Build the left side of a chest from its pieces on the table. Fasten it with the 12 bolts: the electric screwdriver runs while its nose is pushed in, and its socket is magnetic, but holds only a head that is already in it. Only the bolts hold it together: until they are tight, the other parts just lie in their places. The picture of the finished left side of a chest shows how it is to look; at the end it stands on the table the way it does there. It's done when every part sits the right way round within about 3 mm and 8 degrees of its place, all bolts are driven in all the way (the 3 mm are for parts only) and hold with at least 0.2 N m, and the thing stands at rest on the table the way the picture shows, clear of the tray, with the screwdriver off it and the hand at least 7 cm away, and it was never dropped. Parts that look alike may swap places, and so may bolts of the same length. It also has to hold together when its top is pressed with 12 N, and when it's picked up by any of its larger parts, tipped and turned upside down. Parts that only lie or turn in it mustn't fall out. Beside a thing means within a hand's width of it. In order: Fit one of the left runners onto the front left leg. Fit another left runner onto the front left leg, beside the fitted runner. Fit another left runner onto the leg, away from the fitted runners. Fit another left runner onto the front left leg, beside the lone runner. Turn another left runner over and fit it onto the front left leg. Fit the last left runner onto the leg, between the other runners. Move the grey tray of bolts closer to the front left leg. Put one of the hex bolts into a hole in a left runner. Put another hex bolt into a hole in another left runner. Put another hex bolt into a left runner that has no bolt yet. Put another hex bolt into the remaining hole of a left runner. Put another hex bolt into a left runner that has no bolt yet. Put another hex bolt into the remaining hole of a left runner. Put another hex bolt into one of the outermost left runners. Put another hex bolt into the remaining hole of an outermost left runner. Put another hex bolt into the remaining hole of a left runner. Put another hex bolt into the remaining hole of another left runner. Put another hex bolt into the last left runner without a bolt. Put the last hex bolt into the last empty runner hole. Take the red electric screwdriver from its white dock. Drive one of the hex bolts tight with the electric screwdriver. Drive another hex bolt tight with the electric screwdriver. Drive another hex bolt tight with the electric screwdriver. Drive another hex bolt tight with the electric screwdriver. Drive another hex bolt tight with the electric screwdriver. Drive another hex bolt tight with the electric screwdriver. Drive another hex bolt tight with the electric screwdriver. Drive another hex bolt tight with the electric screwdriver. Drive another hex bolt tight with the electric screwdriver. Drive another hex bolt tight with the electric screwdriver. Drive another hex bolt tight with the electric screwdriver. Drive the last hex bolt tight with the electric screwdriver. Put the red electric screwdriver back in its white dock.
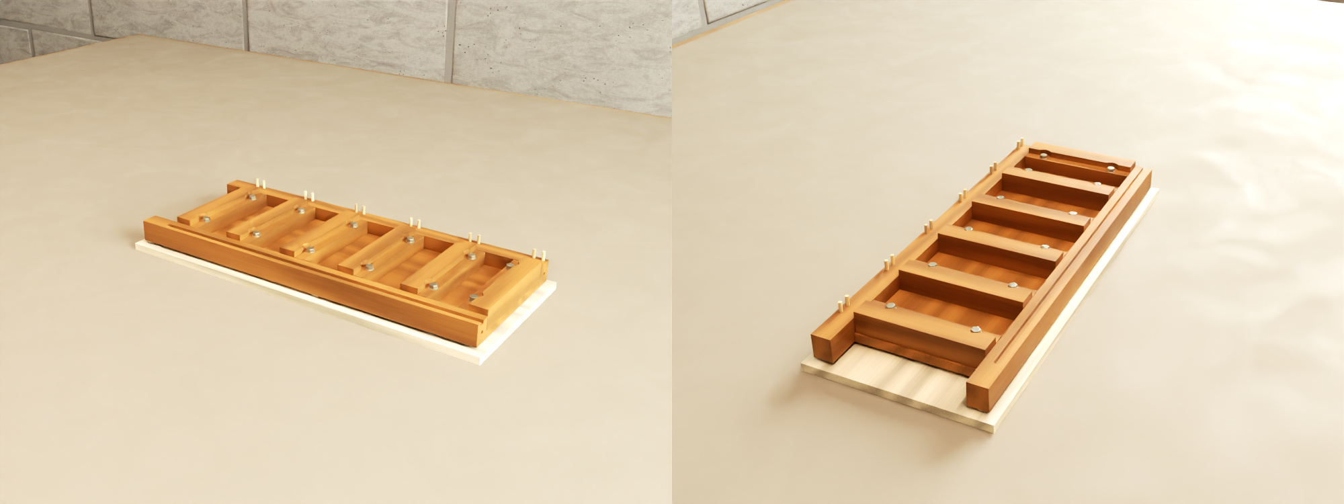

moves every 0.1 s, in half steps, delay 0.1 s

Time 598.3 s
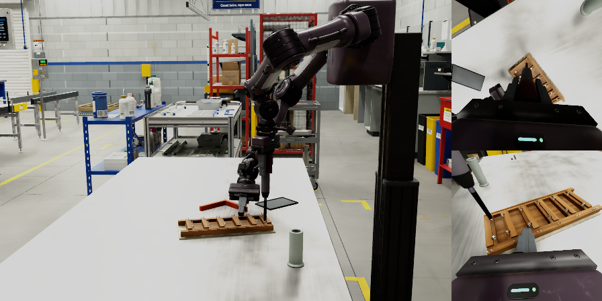C511 R512637658485551416401499517000e562536738 L532597641499600500444499417035e539496575

L507508499501502498500
L509510500
L506510501
hold
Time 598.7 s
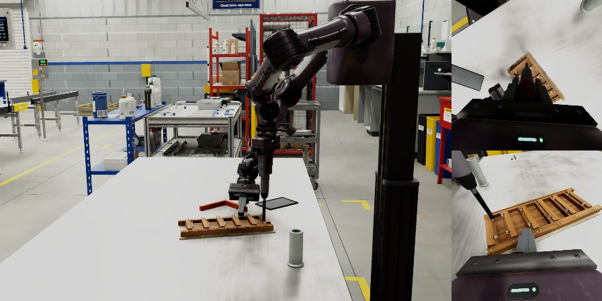C511 R512637658485551416401499517000e562536738 L532597641498600500443499418035e539496575

L507512499
L507512499
hold
hold
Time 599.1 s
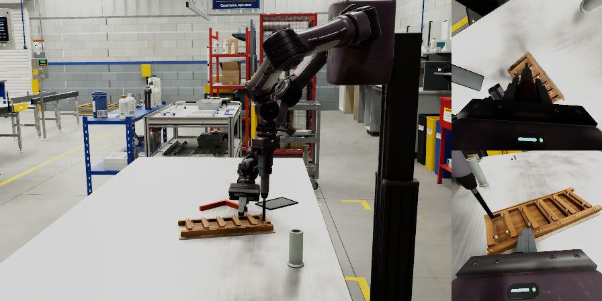C511 R512637658485551416401499517000e562536738 L532597641498600500443499418035e539496575

hold
hold
hold
hold
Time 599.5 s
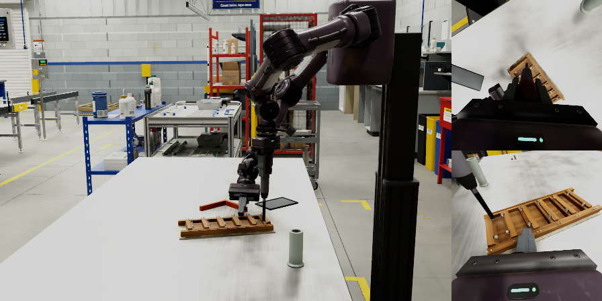C511 R512637658485551416401499517000e562536738 L532597641498600500443499418035e539496575

hold
hold
hold
hold
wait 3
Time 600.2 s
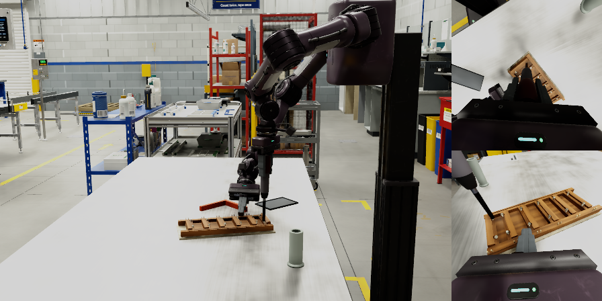C511 R512637658485551416401499517000e562536738 L532597641498600500443499418035e539496575

hold
hold
hold
hold
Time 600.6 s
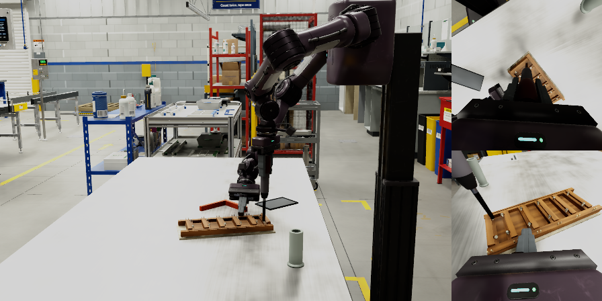C511 R512637658485551416401499517000e562536738 L532597641498600500443499418035e539496575

hold
L507514499
hold
L507512499
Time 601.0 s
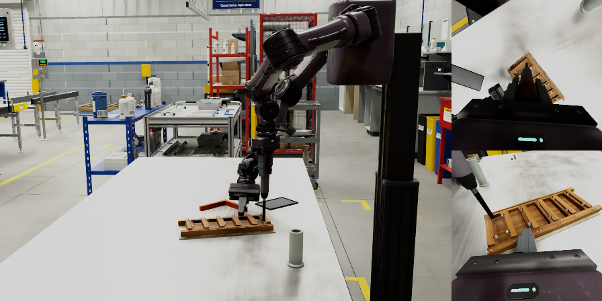C511 R512637658485551416401499517000e562536738 L532597641498600500443499418035e539496575

hold
hold
hold
hold
hold
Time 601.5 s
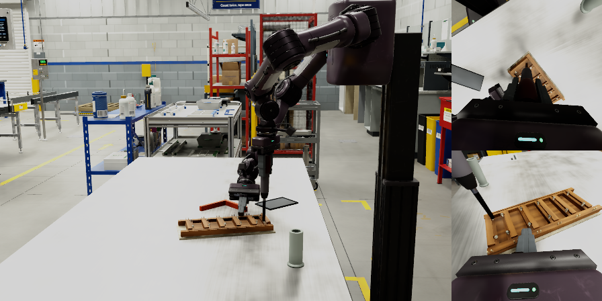C511 R512637658485551416401499517000e562536738 L532597641498600500443499418035e539496575

hold
hold
hold
hold
hold
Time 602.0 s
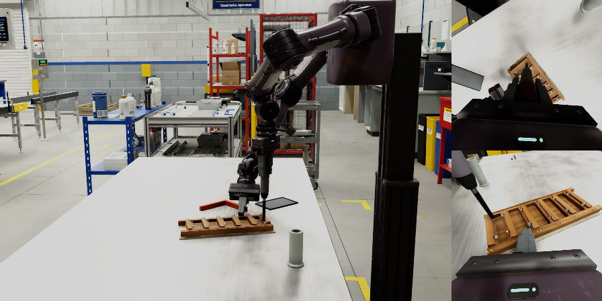C511 R512637658485551416401499517000e562536738 L532597641498600500443499418035e539496575

hold
hold
hold
hold
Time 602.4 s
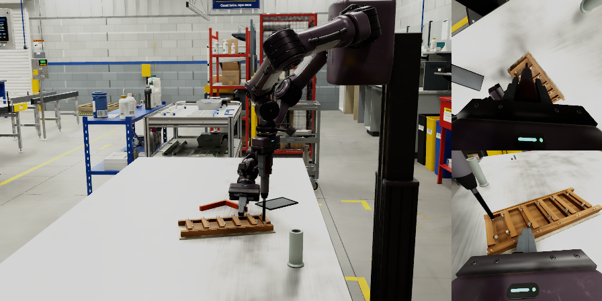C511 R512637658485551416401499517000e562536738 L532597641498600500443499418035e539496575

L507514499
hold
L507512499
hold
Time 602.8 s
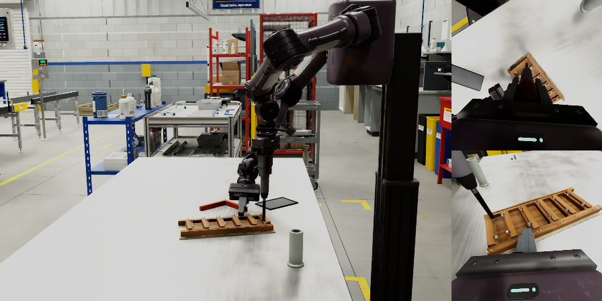C511 R512637658485551416401499517000e562536738 L532597641498600500443499418035e539496575

hold
hold
hold
hold
